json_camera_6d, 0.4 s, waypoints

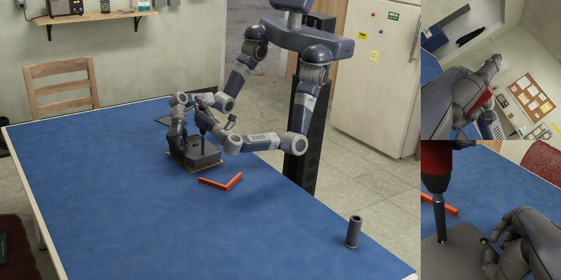R -108 46 1887, 32 93 16, -39 28 -88, 3, tips 18 34 106, 18 61 107, 6 43 74, -10 40 66, -21 39 60. L -25 -148 1825, -3 -67 74, 97 15 17, 0, tips 69 -94 79, 21 -45 89, 5 -34 78, -11 -28 63, -27 -38 72. Base. Camera 1728, 2 -89 -45
{"right": {"position": [-0.108, 0.046, 1.887], "rotation": [0.866, -0.219, -0.449, -0.385, 0.280, -0.880], "gripper": 0.003, "thumb": [0.018, 0.034, 0.106], "index": [0.018, 0.061, 0.107], "middle": [0.006, 0.043, 0.074], "ring": [-0.010, 0.040, 0.066], "little": [-0.021, 0.039, 0.060]}, "left": {"position": [-0.025, -0.148, 1.825], "rotation": [0.231, -0.725, -0.649, 0.973, 0.155, 0.174], "gripper": 0.000, "thumb": [0.069, -0.094, 0.079], "index": [0.021, -0.045, 0.089], "middle": [0.005, -0.034, 0.078], "ring": [-0.011, -0.028, 0.063], "little": [-0.027, -0.038, 0.072]}, "base": [0.000, 0.000, 0.000]}

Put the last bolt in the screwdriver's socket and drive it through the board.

{"right": {"position": [-0.108, 0.046, 1.887], "rotation": [0.865, -0.223, -0.450, -0.385, 0.282, -0.879], "gripper": 0.003, "thumb": [0.018, 0.034, 0.107], "index": [0.018, 0.061, 0.108], "middle": [0.006, 0.043, 0.074], "ring": [-0.010, 0.040, 0.066], "little": [-0.021, 0.039, 0.059]}, "left": {"position": [-0.025, -0.140, 1.830], "rotation": [0.234, -0.723, -0.649, 0.972, 0.156, 0.177], "gripper": 0.000, "thumb": [0.065, -0.095, 0.081], "index": [0.021, -0.044, 0.084], "middle": [0.005, -0.037, 0.073], "ring": [-0.011, -0.031, 0.059], "little": [-0.027, -0.039, 0.069]}, "base": [0.000, -0.001, 0.000]}
